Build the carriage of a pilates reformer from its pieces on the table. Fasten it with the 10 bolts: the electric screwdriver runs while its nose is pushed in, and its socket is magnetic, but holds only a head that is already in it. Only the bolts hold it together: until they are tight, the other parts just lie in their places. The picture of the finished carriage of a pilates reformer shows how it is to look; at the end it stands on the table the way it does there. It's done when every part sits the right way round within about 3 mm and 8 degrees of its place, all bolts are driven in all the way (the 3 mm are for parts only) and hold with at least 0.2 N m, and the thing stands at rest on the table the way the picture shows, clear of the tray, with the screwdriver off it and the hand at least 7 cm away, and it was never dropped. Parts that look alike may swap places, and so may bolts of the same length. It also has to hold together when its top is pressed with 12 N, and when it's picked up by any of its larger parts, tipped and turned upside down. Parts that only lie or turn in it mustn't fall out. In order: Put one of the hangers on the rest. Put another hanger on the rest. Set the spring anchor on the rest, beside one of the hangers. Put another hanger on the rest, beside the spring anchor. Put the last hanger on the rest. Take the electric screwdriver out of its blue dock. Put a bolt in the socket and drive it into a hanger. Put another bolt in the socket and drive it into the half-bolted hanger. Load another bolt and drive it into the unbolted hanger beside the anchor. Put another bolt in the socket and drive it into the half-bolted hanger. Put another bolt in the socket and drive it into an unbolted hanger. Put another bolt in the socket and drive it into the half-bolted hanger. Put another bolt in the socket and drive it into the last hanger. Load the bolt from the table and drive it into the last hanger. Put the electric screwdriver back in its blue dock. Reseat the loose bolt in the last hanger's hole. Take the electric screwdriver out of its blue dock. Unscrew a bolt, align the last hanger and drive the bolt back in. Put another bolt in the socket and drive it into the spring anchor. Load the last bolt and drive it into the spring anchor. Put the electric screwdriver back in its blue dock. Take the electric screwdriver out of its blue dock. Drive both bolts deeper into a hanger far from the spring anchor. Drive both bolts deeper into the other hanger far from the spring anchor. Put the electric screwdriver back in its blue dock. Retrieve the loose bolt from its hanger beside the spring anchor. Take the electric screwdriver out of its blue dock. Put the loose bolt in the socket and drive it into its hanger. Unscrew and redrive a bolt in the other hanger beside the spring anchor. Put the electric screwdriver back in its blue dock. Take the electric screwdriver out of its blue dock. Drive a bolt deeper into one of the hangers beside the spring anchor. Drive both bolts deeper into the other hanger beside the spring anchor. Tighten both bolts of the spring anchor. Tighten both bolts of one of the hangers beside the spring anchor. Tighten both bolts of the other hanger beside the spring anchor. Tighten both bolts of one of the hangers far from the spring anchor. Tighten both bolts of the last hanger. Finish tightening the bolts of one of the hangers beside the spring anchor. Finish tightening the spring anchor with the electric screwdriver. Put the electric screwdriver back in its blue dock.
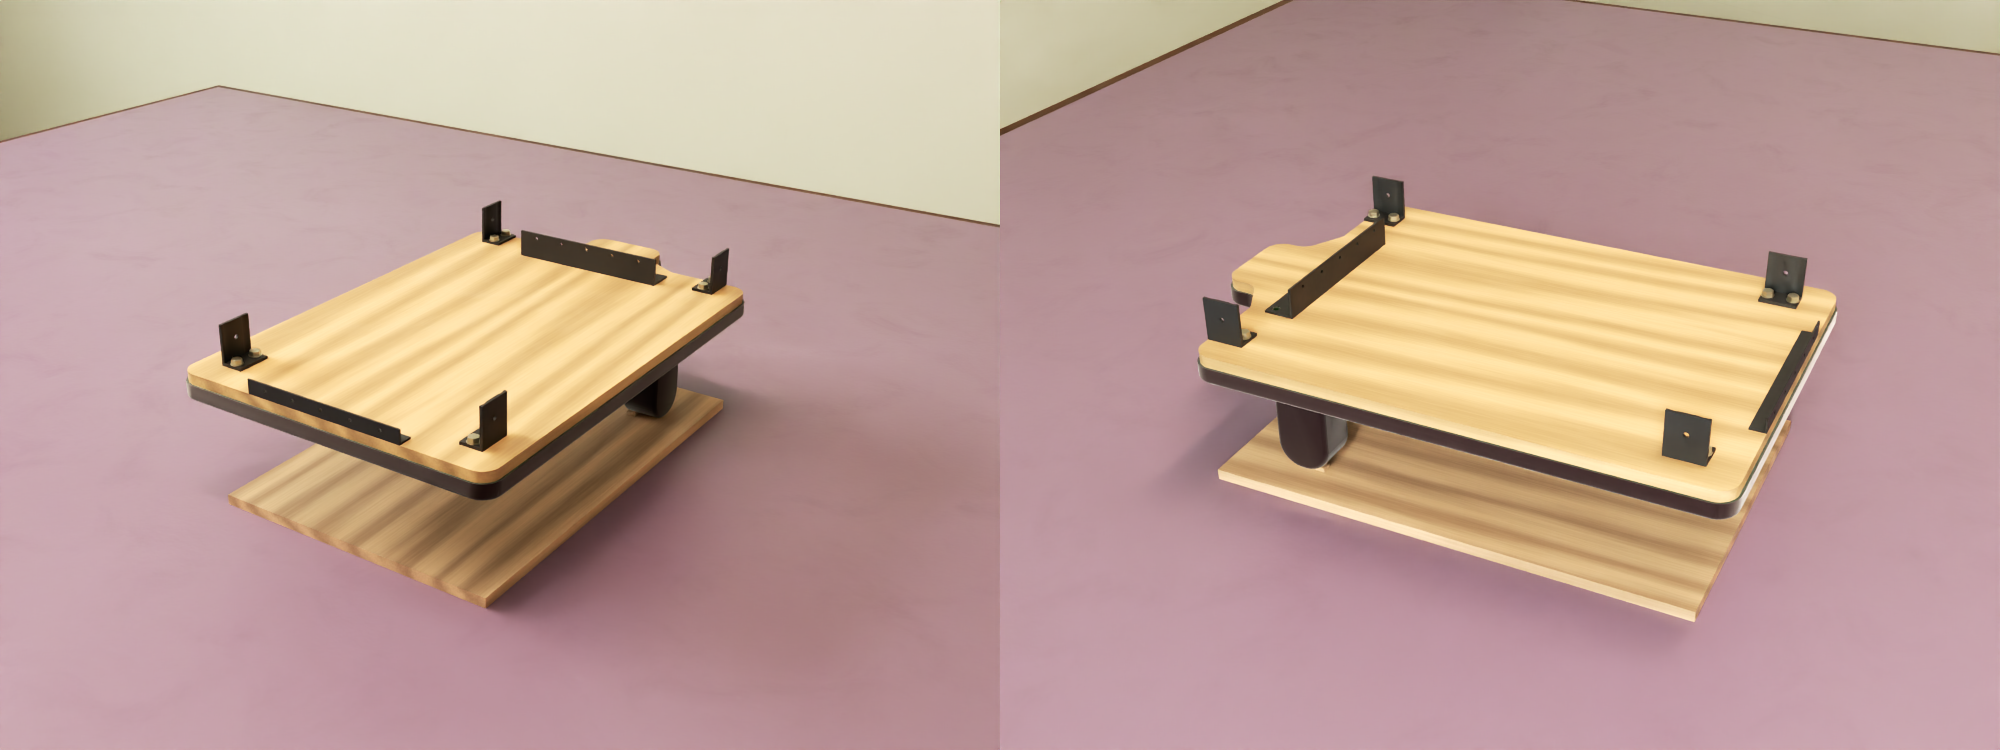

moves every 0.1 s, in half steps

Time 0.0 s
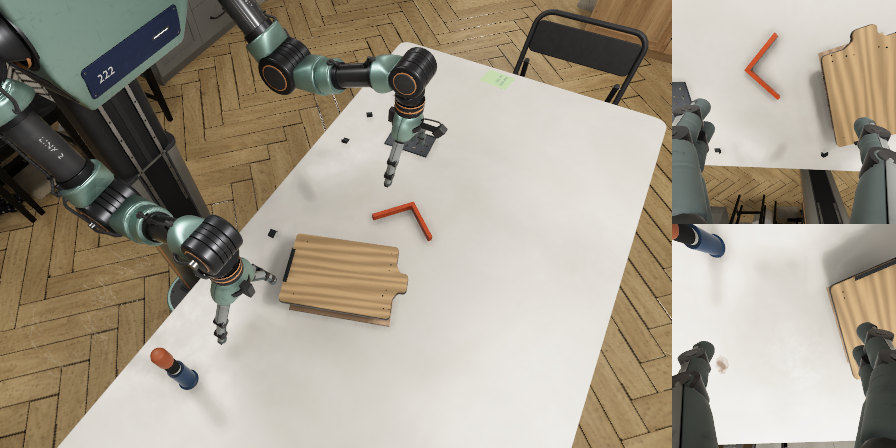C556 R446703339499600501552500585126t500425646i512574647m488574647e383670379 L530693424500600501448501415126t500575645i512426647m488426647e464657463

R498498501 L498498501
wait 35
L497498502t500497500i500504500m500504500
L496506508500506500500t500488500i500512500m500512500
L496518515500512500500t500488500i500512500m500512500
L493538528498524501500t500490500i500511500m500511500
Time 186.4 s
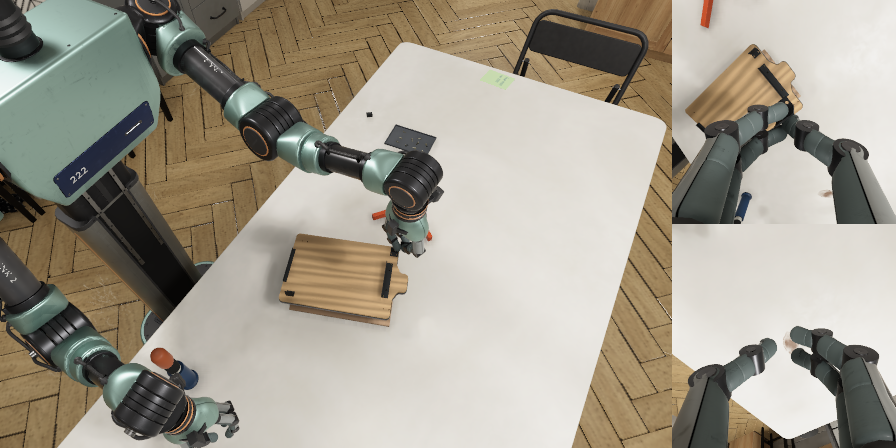C556 R435722284515599499583487554012t500485646i512514646m488514647e361694321 L525694366500599511560509421000t500507645i512496647m488496646e460650406

B496462500
B497471500
hold
hold
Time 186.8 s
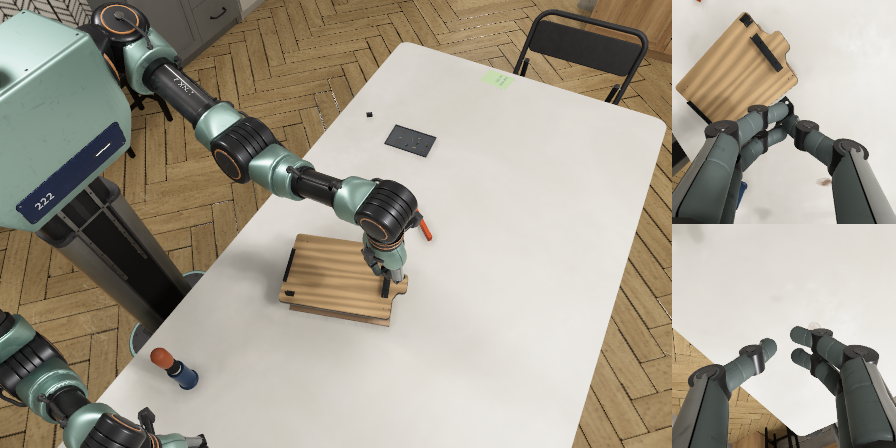C556 R425723271517599501583486553012t500485646i512514646m488514647e354694311 L514692353502599513560509421000t500507645i512496647m488496646e453650396

hold
hold
hold
hold
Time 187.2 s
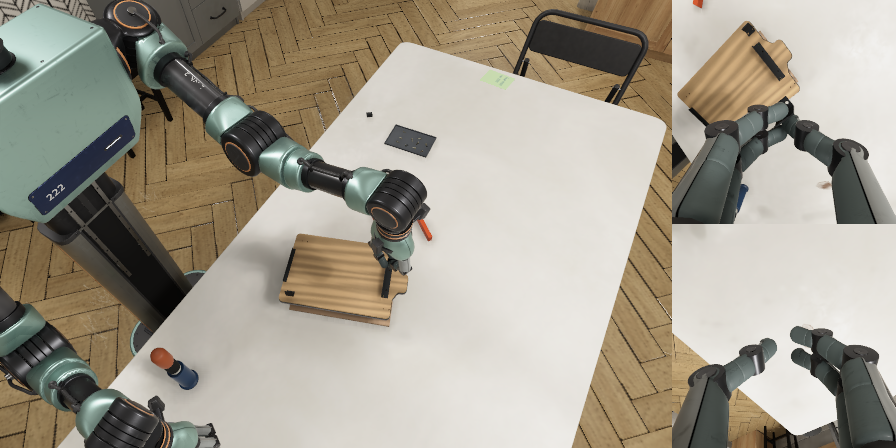C556 R429722275516599500583487554012t500485646i512514646m488514647e355694312 L518694358501599511560509421000t500507645i512496647m488496646e453650397

hold
hold
hold
hold
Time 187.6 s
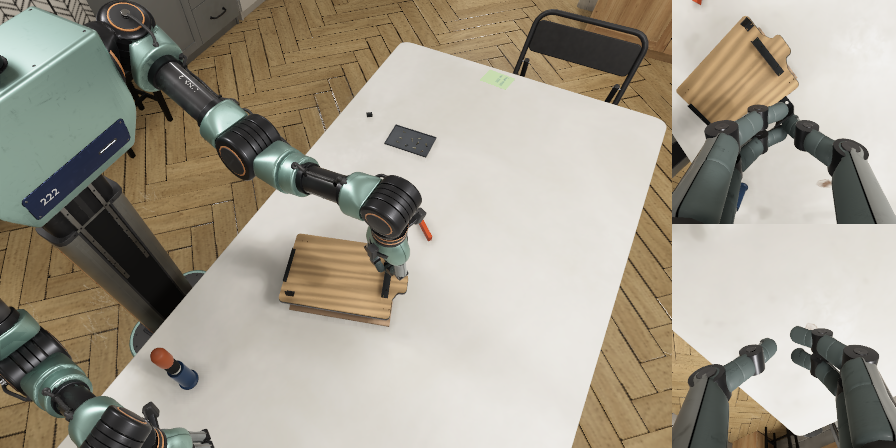C556 R427722274516599500583486554012t500485646i512514646m488514647e354694312 L517693356501599512560509421000t500507645i512496647m488496646e453650397

L498498504
R497500500 L496498501
R497508500 L494506499
R496520501e504520499 L497520502e502516499
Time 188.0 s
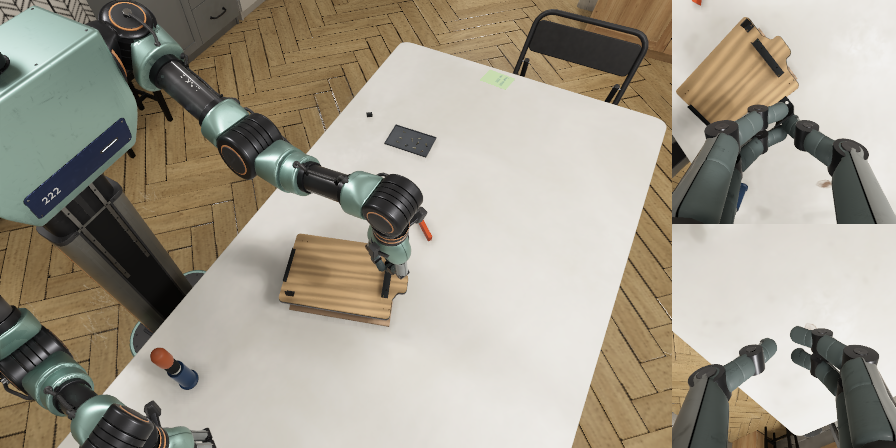C556 R428723274516599500583487554012t500485646i512514646m488514647e354694312 L517694356501599512560509421000t500507645i512496647m488496646e453650397

R498532504e504538499 L498534504e503532500
R500544503e505552496 L498546504e504546499
R501552502e506556498 L500552503e503550498
R498562501e504566499 L497562502e502560499
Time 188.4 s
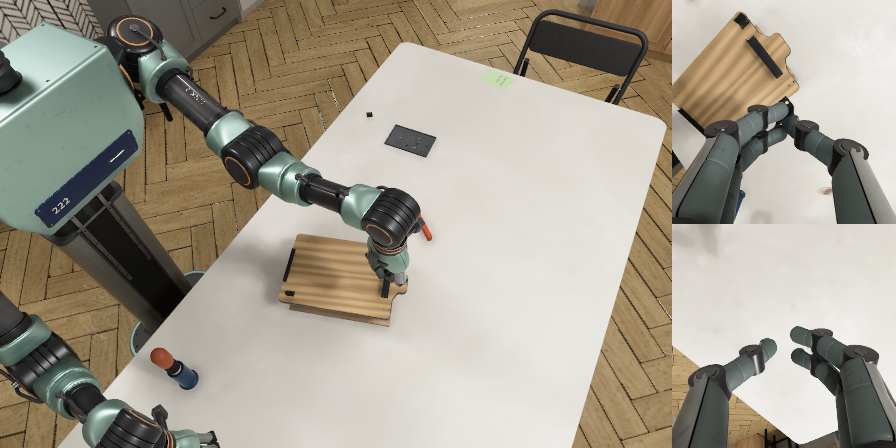C556 R428732274516599500583487554012t500485646i512514646m488514647e354703312 L517703356501599512560509421000t500507645i512496647m488496646e453660397

R498568501e506574498 L497566502e504568499
R498570501e506584495 L497572502e506574498
R498568501e510590493 L500568503e508576497
R500566503e510596490 L500566503e509578496
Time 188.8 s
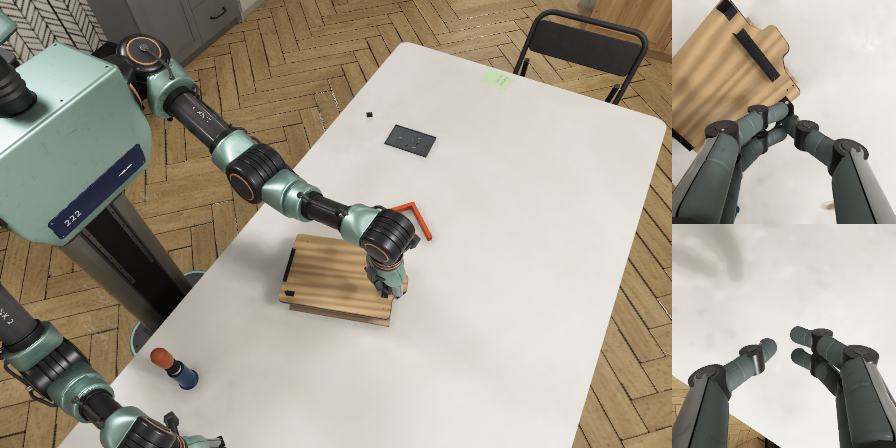C556 R427746274516599500583487554012t500485646i512514646m488514647e353713313 L516718356502599511560508420000t500507645i512496647m488496646e452672397

R500560503e512598489 L498558501e511576494
R498550501e514596485 L498550501e512570493
R498540501e514588485 L500538500e514560492
R498524501e515576484 L500524500e514546492
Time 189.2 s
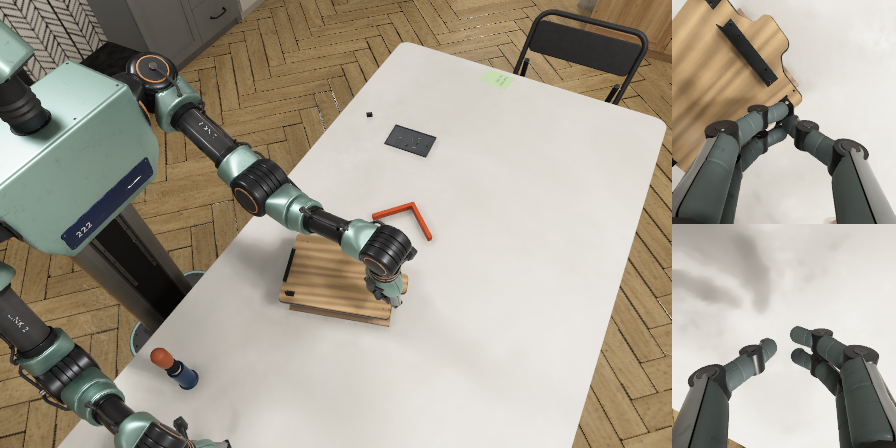C556 R427758274516599500583487554012t500485646i512514646m488514647e353724314 L516729356502599511560508420000t500507645i512496647m488496646e452683398

R498510501e514558485 L500510500e514530492
R498502501e513540488 Le511518494
hold
hold
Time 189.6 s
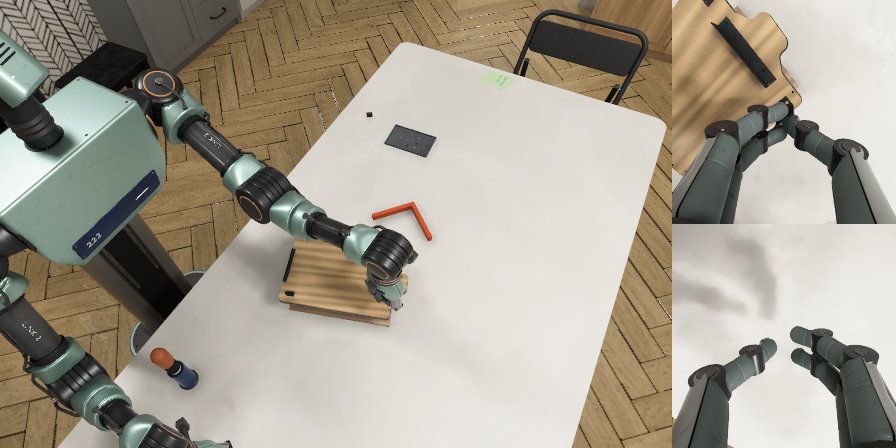C556 R428760274516599500583487554012t500485646i512514646m488514647e354732312 L517731356501599512560509421000t500507645i512496647m488496646e453688397

hold
hold
hold
L500506503
